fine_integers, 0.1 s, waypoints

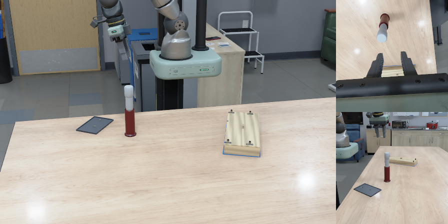R 429 -277 318, 9 23 -97, -94 33 0, 36. Base. Camera 2040 -420 771, -90 17 -39, 19 98 0
42922,-27684,31782,-16901,23878,2086,3597,0,0,0

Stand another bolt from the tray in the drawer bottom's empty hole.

40930,-27664,31420,-17180,22965,2831,3597,7,66,1
